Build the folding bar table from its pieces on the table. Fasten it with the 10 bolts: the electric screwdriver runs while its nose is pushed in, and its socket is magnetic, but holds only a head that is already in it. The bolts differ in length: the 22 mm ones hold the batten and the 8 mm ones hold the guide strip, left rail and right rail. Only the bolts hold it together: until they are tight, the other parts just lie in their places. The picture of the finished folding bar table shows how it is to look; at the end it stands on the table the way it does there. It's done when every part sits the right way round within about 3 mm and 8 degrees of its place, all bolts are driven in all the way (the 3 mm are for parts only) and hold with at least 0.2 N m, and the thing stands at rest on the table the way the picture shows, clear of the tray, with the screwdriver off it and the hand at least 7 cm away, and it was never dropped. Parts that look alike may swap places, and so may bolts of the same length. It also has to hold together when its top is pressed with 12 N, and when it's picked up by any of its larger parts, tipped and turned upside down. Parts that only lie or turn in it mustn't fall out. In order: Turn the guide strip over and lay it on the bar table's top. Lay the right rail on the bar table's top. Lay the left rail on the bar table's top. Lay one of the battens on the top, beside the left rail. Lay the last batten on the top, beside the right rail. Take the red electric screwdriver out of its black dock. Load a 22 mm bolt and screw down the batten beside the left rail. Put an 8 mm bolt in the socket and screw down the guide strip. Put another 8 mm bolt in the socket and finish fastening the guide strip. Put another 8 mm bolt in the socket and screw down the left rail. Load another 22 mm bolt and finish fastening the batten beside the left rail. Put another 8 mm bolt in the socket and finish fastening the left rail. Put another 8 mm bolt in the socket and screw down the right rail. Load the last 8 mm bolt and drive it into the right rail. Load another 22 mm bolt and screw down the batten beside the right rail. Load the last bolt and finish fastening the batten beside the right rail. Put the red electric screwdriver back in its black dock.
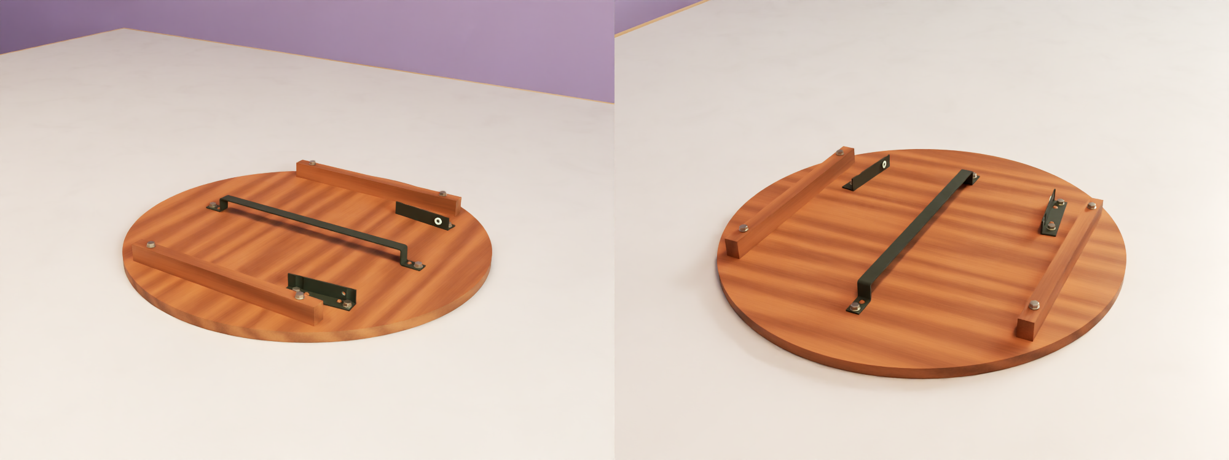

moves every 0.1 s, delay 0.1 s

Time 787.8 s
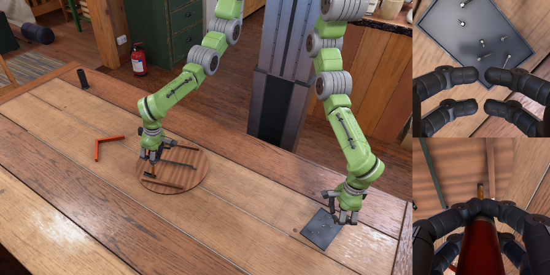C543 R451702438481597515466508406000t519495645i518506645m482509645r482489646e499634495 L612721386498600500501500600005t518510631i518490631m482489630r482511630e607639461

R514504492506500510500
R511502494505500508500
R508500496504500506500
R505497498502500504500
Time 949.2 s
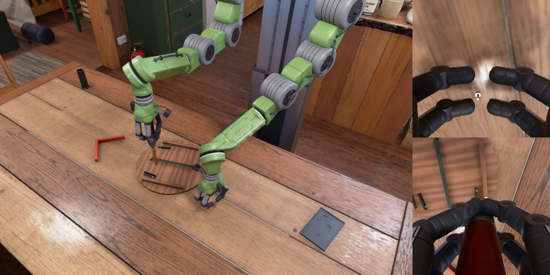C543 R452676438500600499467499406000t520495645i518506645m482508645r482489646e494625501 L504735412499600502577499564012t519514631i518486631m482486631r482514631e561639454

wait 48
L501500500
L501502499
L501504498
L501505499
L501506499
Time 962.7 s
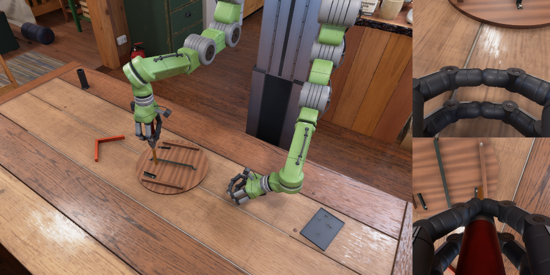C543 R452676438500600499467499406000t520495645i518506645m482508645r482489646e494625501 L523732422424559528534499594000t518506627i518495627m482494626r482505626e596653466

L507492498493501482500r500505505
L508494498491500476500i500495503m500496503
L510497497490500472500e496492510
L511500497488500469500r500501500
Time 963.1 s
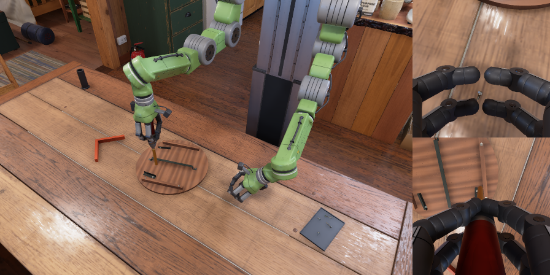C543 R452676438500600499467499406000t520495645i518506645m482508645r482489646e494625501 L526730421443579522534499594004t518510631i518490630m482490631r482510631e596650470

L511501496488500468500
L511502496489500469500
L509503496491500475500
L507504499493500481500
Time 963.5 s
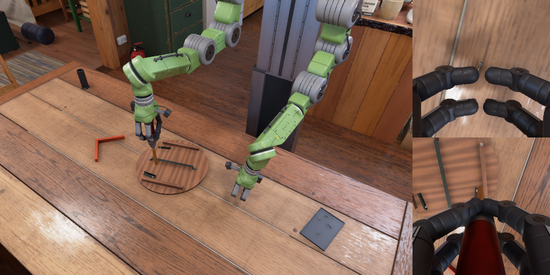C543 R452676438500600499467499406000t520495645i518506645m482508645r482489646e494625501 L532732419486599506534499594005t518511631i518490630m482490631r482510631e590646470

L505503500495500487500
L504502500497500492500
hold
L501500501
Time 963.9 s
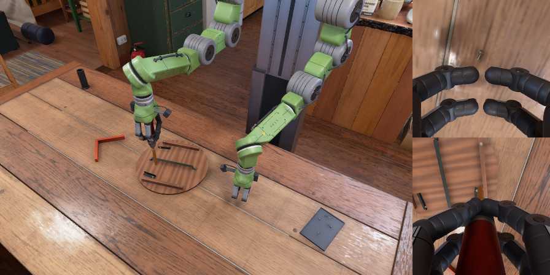C543 R452676438500600499467499406000t520495645i518506645m482508645r482489646e494625501 L534733418499600502534499594005t518511631i518490630m482490631r482510631e587646469

hold
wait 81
L501500500499501500500
L501500500499502500500
L500501500500504500500
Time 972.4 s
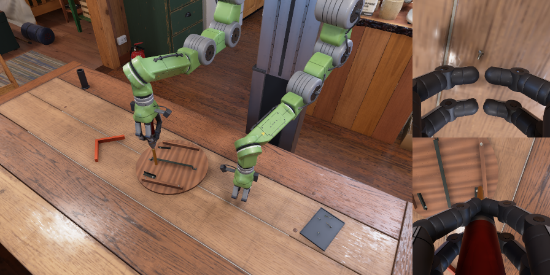C543 R452676438500600499467499406000t520495645i518506645m482508645r482489646e494625501 L534733418499600501535499594005t518511631i518490630m482490631r482510631e587646469

L499501500500506500500
L498502500500509500500
L498503499500511500500
L498503499500512500500
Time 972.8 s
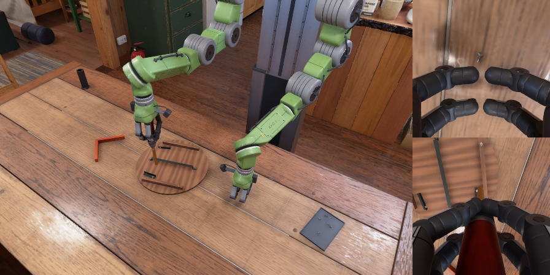C543 R452676438500600499467499406000t520495645i518506645m482508645r482489646e494625501 L533734418499600501544499590005t518511631i518490630m482490631r482510631e586646468

L498503499500513500500
L497503499500512501500
L497503498500511501500
L499505499500509500500
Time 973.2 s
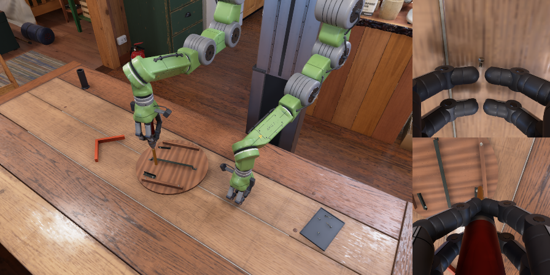C543 R452676438500600499467499406000t520495645i518506645m482508645r482489646e494625501 L532736417499600502561499579005t518511631i518490630m482490631r482510631e584647467

L499504499500507500500
L500504500500504500500
L500503500
L501502500499501500500
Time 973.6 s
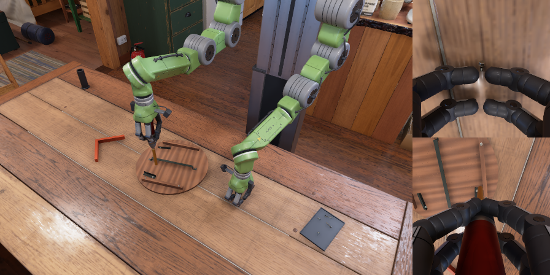C543 R452676438500600499467499406000t520495645i518506645m482508645r482489646e494625501 L531738417499600502566499575005t518511631i518490630m482490631r482510631e583647466

L501501501
hold
L501500501
hold
hold
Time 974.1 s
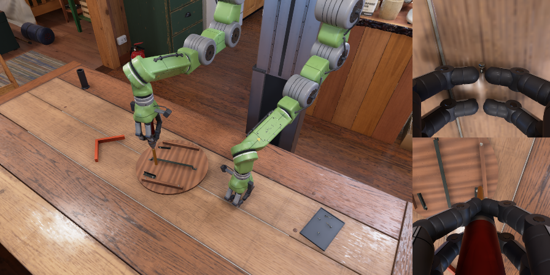C543 R452676438500600499467499406000t520495645i518506645m482508645r482489646e494625501 L531739416499600501566500575005t518511631i518490630m482490631r482510631e583648466

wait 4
Lt500498500i500501500m500501500r500499500
Lt500495500i500505500m500505500r500495500
Lt500495500
Lt500496500i500505500m500505500r500495500
Lt500499499i500502499m500502499r500498499
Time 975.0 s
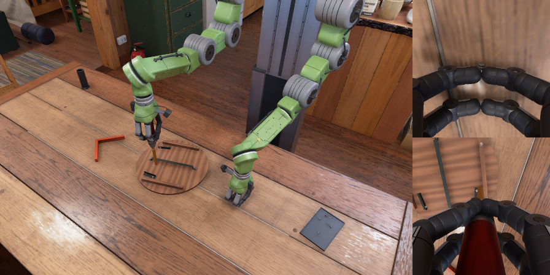C543 R452676438500600499467499406000t520495645i518506645m482508645r482489646e494625501 L531739417499600501566500575000t518507631i518493631m482493631r482507631e583648466

L501500501t500499498m500502498r500498498
L501502501t500498498i500503498m500503498r500497498
L501503501
L500503501
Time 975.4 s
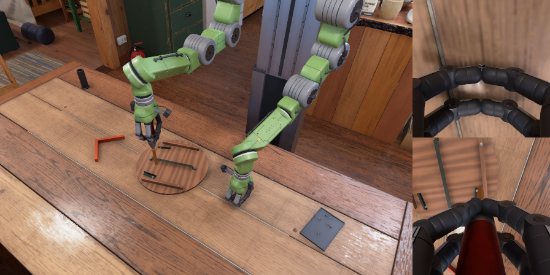C543 R452676438500600499467499406000t520495645i518506645m482508645r482489646e494625501 L531739417499600501566500575000t518507631i518493631m482494631r482507631e583648466

hold
L501502501
hold
hold
hold
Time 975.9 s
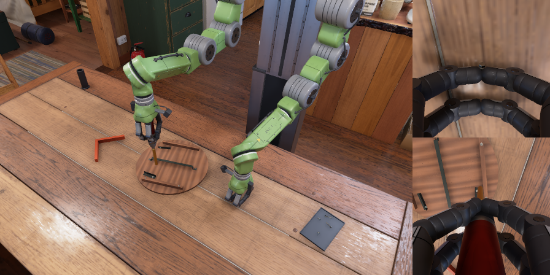C543 R452676438500600499467499406000t520495645i518506645m482508645r482489646e494625501 L531739416499600501566500575000t518507630i518493631m482494630r482506630e583648466

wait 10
Li500503499
L501501501
L501498501
L501495501
L501491501
L501487501
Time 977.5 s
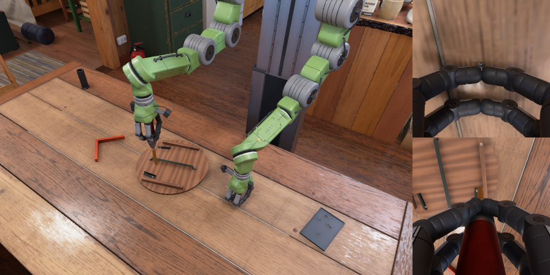C543 R452676438500600499467499406000t520495645i518506645m482508645r482489646e494625501 L531738417499600501566500575000t518506631i518493631m482494631r482506631e584648466

L501487501
L501490501
L500494501
L501497501
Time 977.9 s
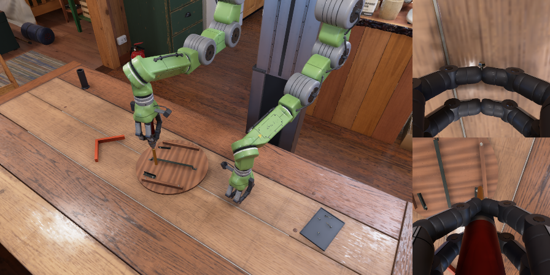C543 R452676438500600498467499406000t520495645i518506645m482508645r482489646e494625501 L531734417499600501566500575000t518506631i518493631m482494631r482506631e584647467

hold
hold
hold
hold
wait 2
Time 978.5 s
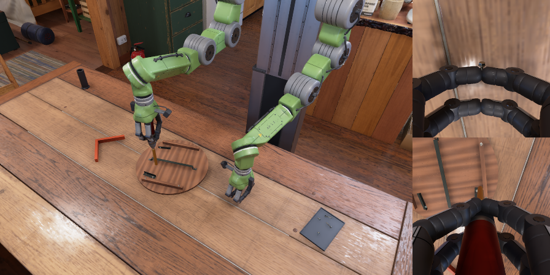C543 R452676438500600499467499406000t520495645i518506645m482508645r482489646e494625501 L531734417499600501566500575000t518506631i518493631m482494631r482506631e584646467

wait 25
R502498501
R505498499 L500497500501499501500
R510498497 L500494499502499503500
R518497494500500499500 L501491497504497506500
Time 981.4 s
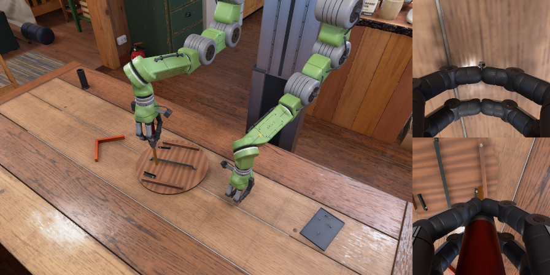C543 R453676438500600498467499406000t520495645i518506645m482508645r482489646e495625501 L531733417498600502566499575000t518506631i518493631m482494631r482506631e584646467

R525495491 L502490496506495509500
R533494487499500498500 L502489494509492514500
R540494484 L502488493512490519500
R544494482499500497500 L502488491514488523500
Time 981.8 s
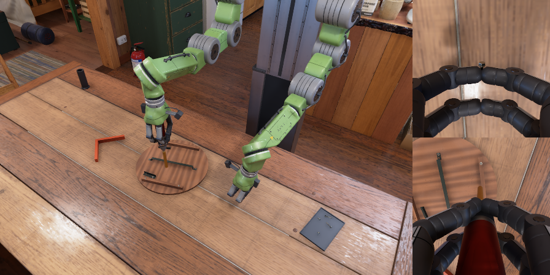C543 R464675433502600498467499406000t520495645i518506645m482508645r482489646e498624500 L531729415482598511559501581000t518506631i518493631m482494631r482506631e587646466

R545493481499500497500e514498493 L502488490514487525500
R545493481498500497500 L502490491514486527500
R545494482 L502491492513486528500
R544493482499500497500 L501490491510486529500
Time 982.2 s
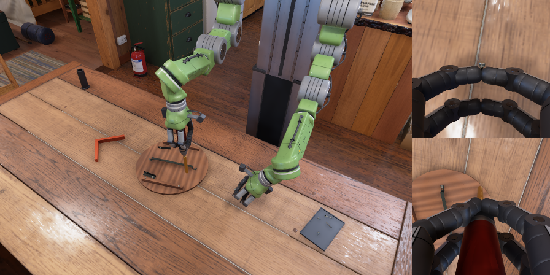C543 R485673424506600496467498406000t520495645i518506645m482508645r482489646e507623497 L530724410441577523539503592000t518506631i518493631m482494631r482506631e595648463

R544494482499500497500 L501490492509486529500
R544493481498500497500 L501491493507486529500
R544493482 L500491493506487529500i500503498
R543493482499499497500 L500491494504487528500
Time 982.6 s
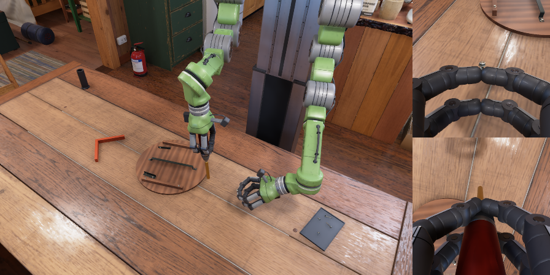C543 R501671417509599495467498406000t520495645i518506645m482508645r482489646e511621494 L530720407414549516521505598000t518506631i518494631m482494631r482506631e598651463

R541494483499499497500 L499490494503488526500
R535494486 L499491496501490521500
R529495489498500498500 L498491498500493516500
R520496493e506501493 L499493500500495510500
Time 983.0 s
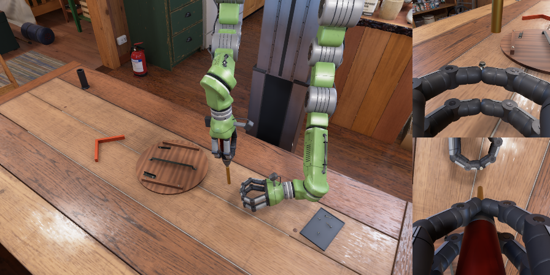C543 R517669410511599494467498406000t520495645i518506645m482508645r482489646e517618489 L529715403402518503504506600000t518506631i518494631m482494631r482506631e600655462

R512497497 L499495501500497505500e500499497
R506497499 L499496502500499502500
hold
L500500502
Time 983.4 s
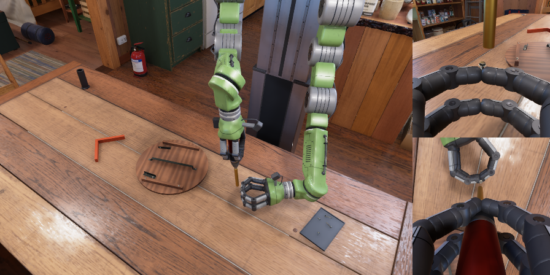C543 R522668408513599493467498406000t520495645i518506645m482508645r482489646e519617487 L529713403401511500500506600000t518506631i518494631m482494631r482506631e600655462

hold
hold
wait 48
L499498502501500500500t500496498i500506497m500506497r500494497
L498498502503500500500t500493496i500510494m500510494r500490494
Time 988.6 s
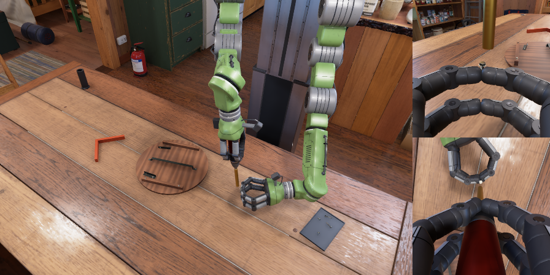C543 R522669408513599493467497406000t520495645i518506645m482508645r482489646e519617487 L529714403401511500500505600000t518506631i518494631m482494631r482506631e600655462

L497497504507499500500t500492495i500513492m500512492r500487492
L495496505510498500500i500513491
L494496506511499500500
L495497505509499500500
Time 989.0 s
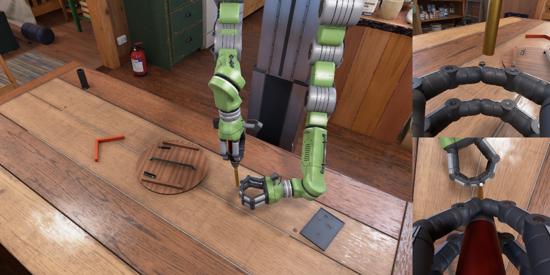C543 R522669408513599493467498406000t520495645i518506645m482508645r482489646e519617487 L527712405401511500499492600000t518506631i518494631m482494630r482506630e600655463

L497497504505499500500
L499497503
L500496502
L500497501
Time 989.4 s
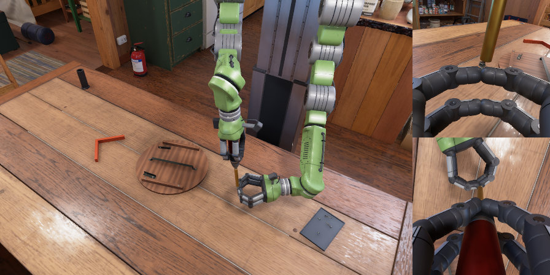C543 R522669408513599493467498406000t520495645i518506645m482508645r482489646e519617487 L527711405401511499498488599000t518506631i518494631m482494630r482506630e600654464

L500498501
L500498501
L500497502
hold
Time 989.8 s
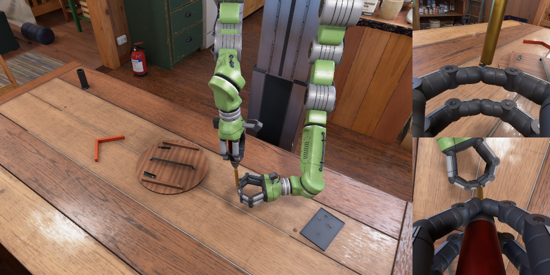C543 R522668407513599493467497406000t520495645i518506645m482508645r482489646e519617487 L527711405401511499498488599000t518506631i518494631m482494630r482506630e600654464

L499498502
hold
L499498502
hold
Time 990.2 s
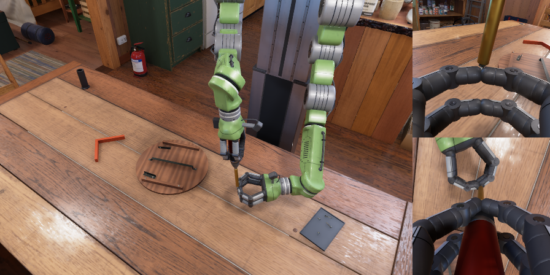C543 R522668408513599493467497406000t520495645i518506645m482508645r482489646e519617487 L526711405401511499498488599000t518506630i518494631m482494630r482506630e600654465

L500498503
hold
L500499502
L500499501498500500500
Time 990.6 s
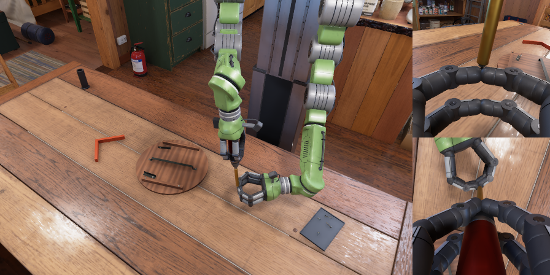C543 R522668408513599493467497406000t520495645i518506645m482508645r482489646e519617487 L526711406401511499498488599000t518506630i518494631m482494630r482506630e600654466

L500499501496501500500
L500498500493501500500
L500498498490501500500
L500498498489501500500
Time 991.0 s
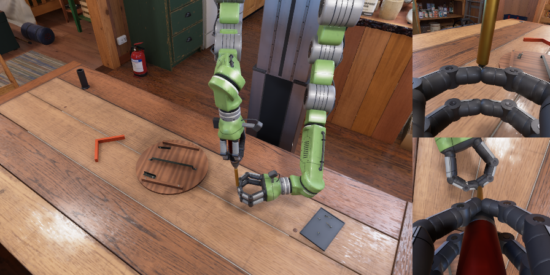C543 R522668407513599493467497406000t520495645i518506645m482508645r482489646e519617487 L527711405401511500499497600000t518506630i518494631m482494630r482506630e600655465

L499498499491501500500
L499498500
hold
L500498501
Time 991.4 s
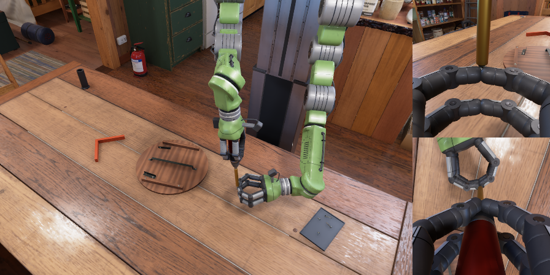C543 R522668407513599493467497406000t520495645i518506645m482508645r482489646e519617487 L526711405401511500500505600000t518506631i518494631m482494630r482506630e600655465

hold
L500498501
hold
hold
